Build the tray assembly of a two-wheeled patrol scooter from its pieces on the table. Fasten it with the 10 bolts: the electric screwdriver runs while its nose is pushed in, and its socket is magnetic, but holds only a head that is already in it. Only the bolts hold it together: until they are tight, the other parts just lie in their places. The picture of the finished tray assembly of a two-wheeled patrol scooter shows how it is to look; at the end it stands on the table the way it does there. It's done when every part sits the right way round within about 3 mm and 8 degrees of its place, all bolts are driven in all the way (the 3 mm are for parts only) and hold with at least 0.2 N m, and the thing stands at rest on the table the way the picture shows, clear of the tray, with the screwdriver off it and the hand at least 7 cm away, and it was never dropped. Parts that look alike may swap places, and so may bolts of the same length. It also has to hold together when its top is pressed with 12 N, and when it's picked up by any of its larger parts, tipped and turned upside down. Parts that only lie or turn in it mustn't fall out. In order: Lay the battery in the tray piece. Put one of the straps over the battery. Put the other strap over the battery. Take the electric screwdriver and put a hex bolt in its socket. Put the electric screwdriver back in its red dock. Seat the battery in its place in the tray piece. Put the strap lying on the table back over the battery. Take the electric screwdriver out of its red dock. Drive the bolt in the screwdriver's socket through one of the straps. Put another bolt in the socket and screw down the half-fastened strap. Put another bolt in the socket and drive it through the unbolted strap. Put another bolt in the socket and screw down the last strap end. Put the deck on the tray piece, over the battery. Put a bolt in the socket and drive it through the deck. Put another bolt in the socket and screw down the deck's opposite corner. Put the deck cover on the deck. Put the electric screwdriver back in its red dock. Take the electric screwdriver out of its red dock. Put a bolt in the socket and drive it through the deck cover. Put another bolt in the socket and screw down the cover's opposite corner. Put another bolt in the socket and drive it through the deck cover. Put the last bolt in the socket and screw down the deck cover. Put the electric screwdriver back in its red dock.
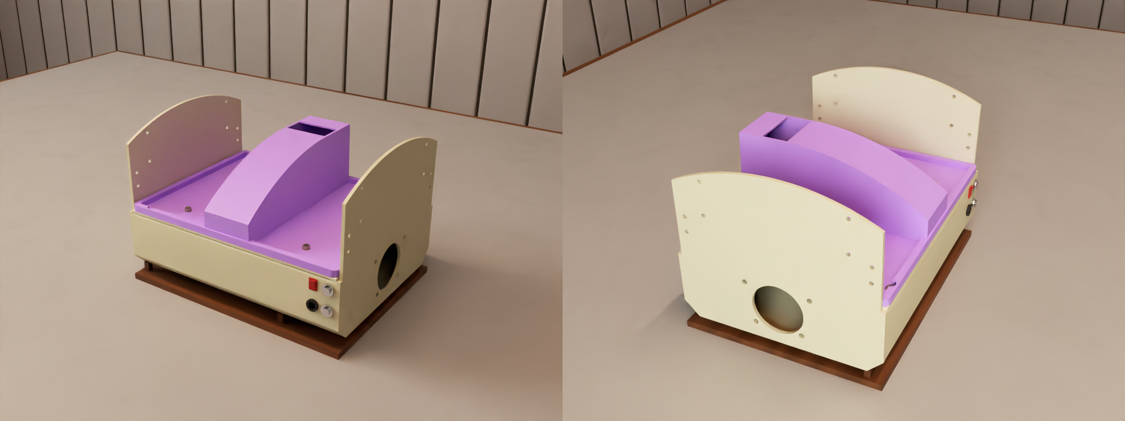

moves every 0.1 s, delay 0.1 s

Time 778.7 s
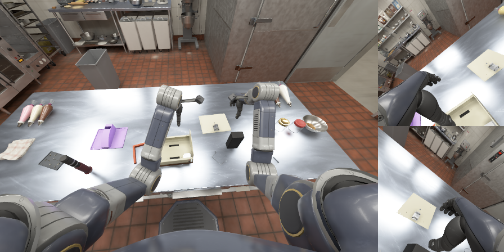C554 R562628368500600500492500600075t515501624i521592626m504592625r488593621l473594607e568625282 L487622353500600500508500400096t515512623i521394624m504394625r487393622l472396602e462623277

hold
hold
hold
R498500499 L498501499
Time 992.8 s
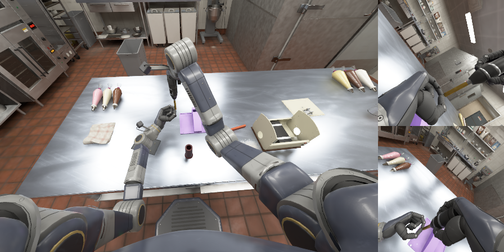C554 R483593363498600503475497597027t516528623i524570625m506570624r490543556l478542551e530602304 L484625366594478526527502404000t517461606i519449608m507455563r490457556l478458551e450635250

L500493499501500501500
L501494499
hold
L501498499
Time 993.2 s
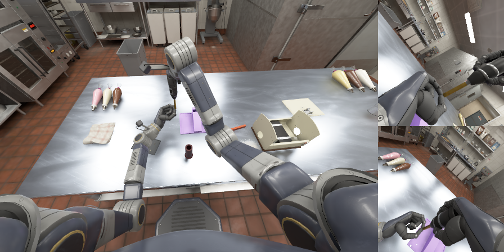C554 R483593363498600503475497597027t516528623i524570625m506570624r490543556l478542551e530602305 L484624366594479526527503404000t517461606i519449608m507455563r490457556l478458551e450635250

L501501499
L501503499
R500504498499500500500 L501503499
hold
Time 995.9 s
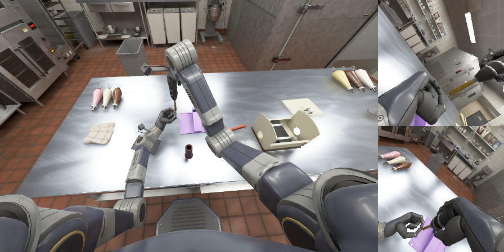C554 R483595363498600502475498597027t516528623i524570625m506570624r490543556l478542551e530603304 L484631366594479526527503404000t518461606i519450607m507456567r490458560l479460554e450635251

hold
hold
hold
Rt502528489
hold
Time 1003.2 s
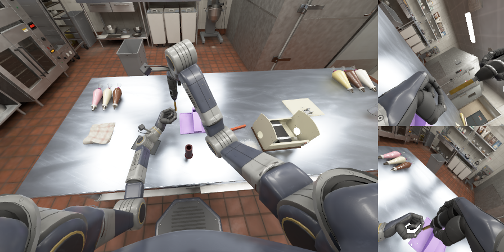C554 R483595363498600502475498597027t516528623i523570625m506570624r490543556l478542551e530603304 L484631366594479526527503404000t518461606i519450607m507456568r490458560l479460555e451635251

Ri498482495
Rt503528489
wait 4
Rt502528490
hold
hold
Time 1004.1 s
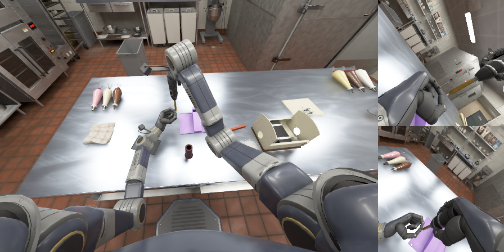C554 R483595363498600502475498597027t516528624i523571625m506570624r490543556l478542551e530603304 L484631366594479526527503404000t518461606i519450607m507456568r490458560l479460555e451635251

R503498499t503528489 L499500498500501501500
R513498503i498483495 L496501495498504508500
R524498507500499500500 L491503492496507517500
R534498511 L485506489495510525500
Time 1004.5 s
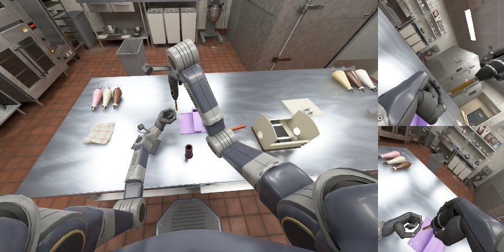C554 R487594364498600502475498597027t516528624i523570625m506570624r490543556l478542551e533603305 L483632364597488522522503403000t518461606i519450607m507456568r490458560l479460555e449635251

R541498513500499501500 L481507486495513531500
R545498512500498501500 L479509486496514534500
R546498510 L479510486498515535500
R547498510500499500500 L480510487500516534500
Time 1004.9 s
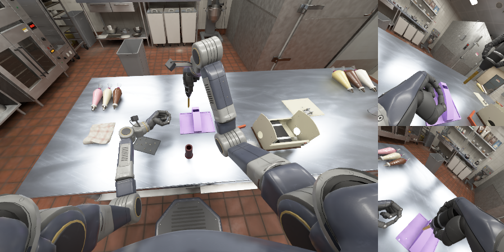C554 R505594370497600502473498596027t516528624i523570625m506570624r490543556l478542551e542605306 L474638358594534503502502400000t518461606i519450607m507456568r490458560l479460555e445634257

R548498510 L481511487503518532500
R548498507500499500500 L483512487505523529500
R546497504500498501500 L483512487506526525500
R545497502 L483511487508529521500
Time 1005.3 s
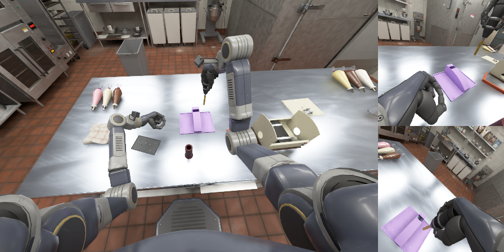C554 R526594374497600501471498596027t516528624i523570625m506570624r490543556l478542551e552605306 L465645352565573481471502404000t518461606i519450607m507456568r490458560l479460555e439630266

R545497500500499500500t503528489 L483511487509531517500
R545497500500498500500 L483511487509533513500
R545497500 L484511487509534510500r500500501
R547498499500499500500 L486510487509535507500t500499500i500499500m499500502r500500502l500500501
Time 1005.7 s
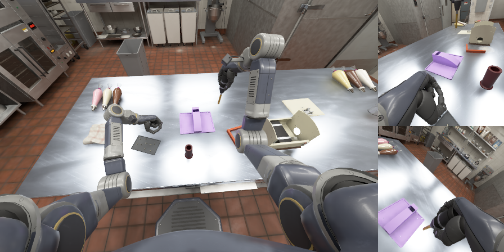C554 R547594375496600501468498595027t515528624i523570625m506570624r490543556l478542551e561605306 L456651346532589469429501429000t518461606i519450607m507456568r490458560l479460555e433625273

R548499497500499500500 L488510488508536504500t500501500i499495500l500500503
R548498493500499500500 L488510488507536503500t500503501i499493501m500499504r500500502
R547497490500498500500 L488510488507536502500t500504501i499493501m500500502r500500502
R546497489 L488509489507536500500t500505500i499494500m500500502l500500502
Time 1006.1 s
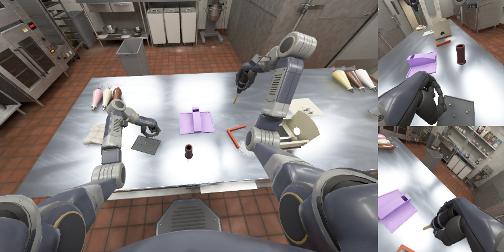C554 R568594374495600501467498594027t515528624i523570625m506570624r490543556l478542551e571603305 L449657340508595469403501478000t518462606i519445608m506456571r490458563l479460557e428620280

R545497489500499500500 L487508489506536499500m500500502r499500502
R545496487500499501500 L487509489506536499500i500498500m500500502l500501501
R545496485 L487509489506535498500r500501501l500501501
R545498484500499500500 L488508490505529498500r500501501
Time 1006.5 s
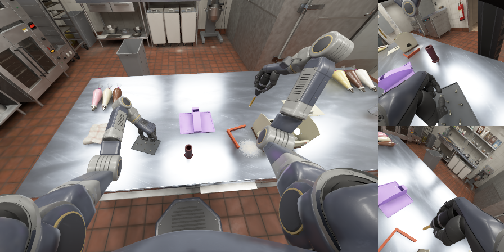C554 R589593369494600501465497594027t515528624i523570625m506570624r490543556l478542551e581600303 L443661336494597478406502533003t518466606i518440608m506456574r490459565l479460559e426615285

R545499483500498500500 L491506492504520498500e491493503
R544498484500498500500 L495503495502510499500r500501501
R543497485
R543497486500499500500
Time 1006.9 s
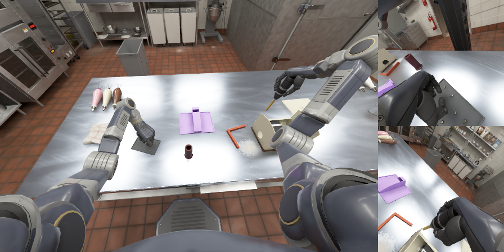C554 R609593363494600500463497593027t515528624i523570625m506570624r490543556l478542551e591596300 L439664334491598484417502556003t518466606i518440608m506456574r490460566l479461560e424614285

R544497486 L499499499500500500500
R543497486500499500500
R543497485500498500500
R542498485
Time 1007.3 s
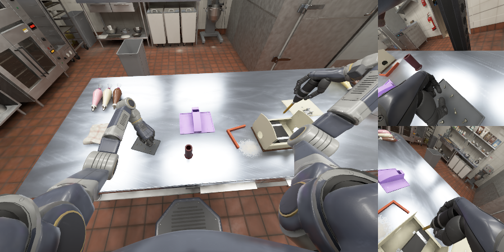C554 R629593357493600500461498592027t516528624i523570625m506570624r490543556l478542551e601588296 L439664334491598484417502556003t518466606i518440608m506456574r490460566l479461560e423614285

R540501485 L500500499
R535507486501499499500
R529514486
R518522487500499500500t502528489
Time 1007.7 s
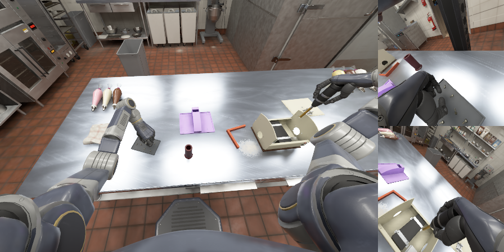C554 R646596351493600500459497591027t515528624i523570625m506570624r490543556l478542551e609581290 L439664334491598484417502556003t518466606i518440608m506456574r490460566l479461560e423613286

R509526489
R502527490
R499527491
R498528491
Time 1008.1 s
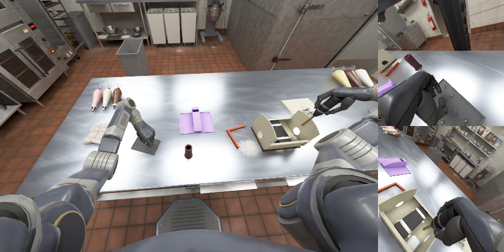C554 R650609347493600500458497591027t514528623i523570625m506570624r490543556l478542551e609588287 L439664334491598484417502556003t518466606i518440608m506456574r490460566l479461560e423613286

R499529491
R500530491t504528490
R500528491
R499522492t504528489
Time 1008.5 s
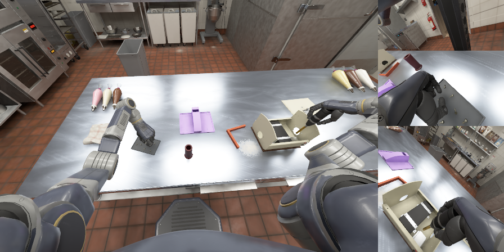C554 R651623343493600500458497591027t515528624i523570625m506570624r490543556l478542551e606596284 L439664334491598484417502556003t518466606i518440608m506456574r490460566l479461560e423613286

R498515494
R498506497
hold
hold
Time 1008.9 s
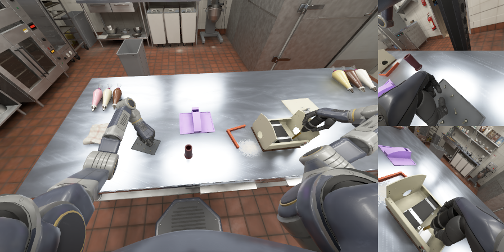C554 R651629342493600500458497591027t515528624i523570625m506570624r490543556l478542551e605599283 L439664334491598484417502556003t518466606i518440608m506456574r490460566l479461560e423613286

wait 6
Rt504528489
hold
hold
hold
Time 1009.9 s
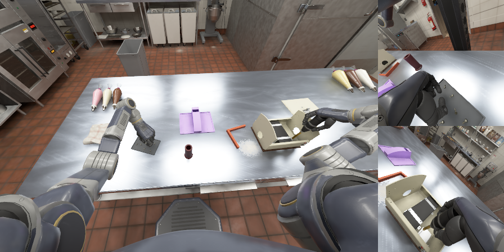C554 R651629342493600500458497591027t515528624i523570625m506570624r490543556l478542551e605599283 L439664334491598484417502556003t518466606i518440608m506456574r490460566l479461560e423613286

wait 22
Rm500488496
hold
hold
hold
R497498498
R494500498
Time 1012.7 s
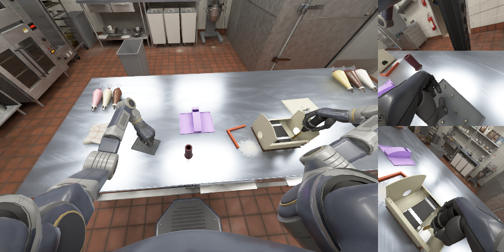C554 R651629342493600500458497591027t515528624i523570625m506570624r490543556l478542551e605599283 L439664334491598484417502556003t518466606i518440608m506456574r490460566l479461560e423613286

R492503499
R490505499
R491506498
R494505498
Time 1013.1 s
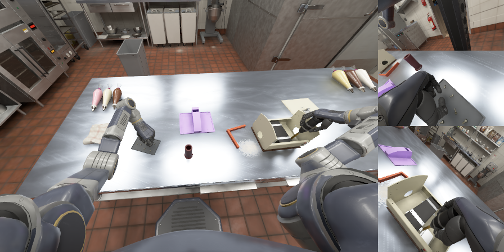C554 R647631342493600500458497591027t515528624i523570625m506570624r490543556l478542551e602603282 L439664334491598484417502556003t518466606i518440608m506456574r490460566l479461560e424613286

R497503499
R498501499
R498500499
R498500499
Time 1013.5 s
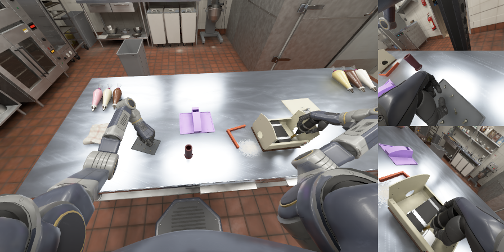C554 R646634341493600500458497591027t515528624i523570625m506570624r490543556l478542551e602604282 L439664334491598484417502556003t518466606i518440608m506456574r490460566l479461560e423613286

R498501499
hold
hold
hold
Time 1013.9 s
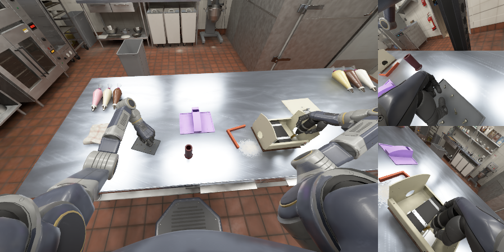C554 R646634342493600500458497591027t515528623i523570625m506570624r490543556l478542551e602605282 L439664335491598484417502556003t518466606i518440608m506456574r490460566l479461560e424613286

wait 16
R500499499
R501499499
R502499499
R502499499
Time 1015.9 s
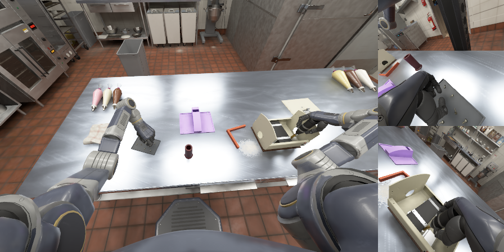C554 R647634342493600500458497591027t515528623i523570625m506570624r490543556l478542551e602604282 L439664335491598484417502556003t518466606i518440608m506456574r490460566l479461560e424613286

hold
hold
R498499499
R497500499t504528489
R497500499
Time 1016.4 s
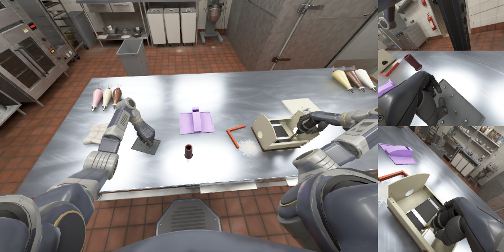C554 R647634342493600500458497591027t515528623i523570625m506570624r490543556l478542551e602604282 L439664335491598484417502556003t518466606i518440608m506456574r490460566l479461560e424613286

hold
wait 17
R499499499
R500498499
R501498499
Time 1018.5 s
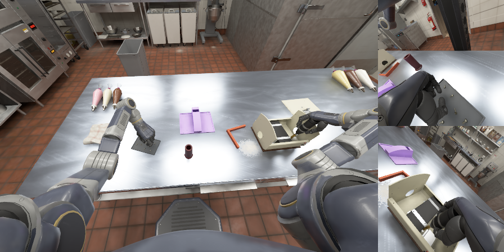C554 R647634342493600500458497591027t516528624i523570625m506570624r490543556l478542551e602604282 L439664335491598484417502556003t518466606i518440608m506456574r490460566l479461560e424613286

R502498499
R501498500
R499498501t503528489
hold
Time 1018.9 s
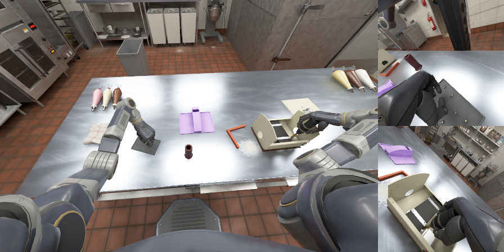C554 R648634342493600500458497591027t516528624i523570625m506570624r490543556l478542551e603603282 L439664335491598484417502556003t518466606i518440608m506456574r490460566l479461560e424613286

R498498499
R497498498t502528489
R497498497
R498498497
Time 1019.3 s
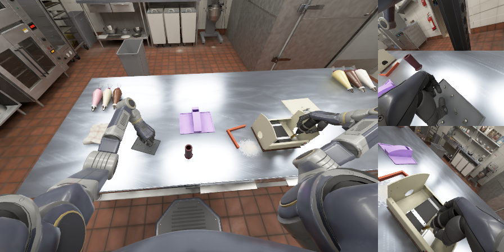C554 R647634342493600500458497591027t515528624i523570625m506570624r490543556l478542551e602604282 L439664335491598484417502556003t518466606i518440608m506456574r490460566l479461560e424613286

R500498497
R501498497
R501498498
R501498499
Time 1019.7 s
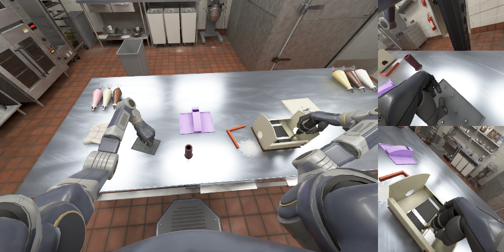C554 R647634341493600500458497591027t515528623i523570625m506570624r490543556l478542551e602604282 L439664335491598484417502556003t518466606i518440608m506456574r490460566l479461560e424613286

R501499500
hold
R497499500t504528489
Rm500487495
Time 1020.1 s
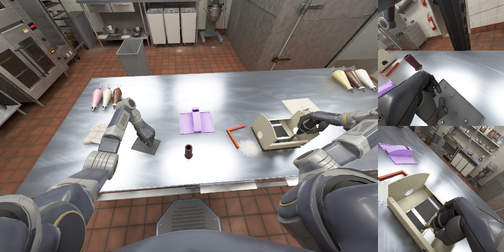C554 R648634342493600500458497591027t515528623i523570625m506570624r490543556l478542551e603603282 L439664335491598484417502556003t518466606i518440608m506456574r490460566l479461560e424613286

R498500499
hold
hold
hold
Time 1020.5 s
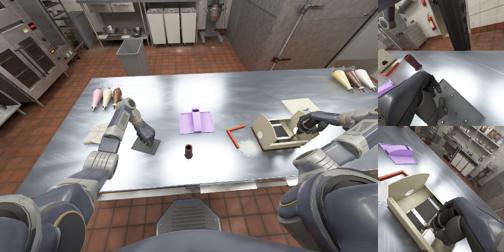C554 R647634342493600500458497591027t516528623i523570625m506570624r490543556l478542551e603604282 L439664335491598484417502556003t518466606i518440608m506456574r490460566l479461560e424613286

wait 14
R499499499
R499497499
R499495499
R499495500t503528489
hold
R498497500
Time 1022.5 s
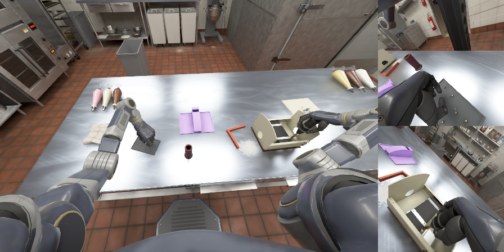C554 R647634342493600500458497591027t516528624i523570625m506570624r490543556l478542551e602603282 L439664334491598484417502556003t518466606i518440608m506456574r490460566l479461560e423613286

R498499500
R499501499
R499502499
hold
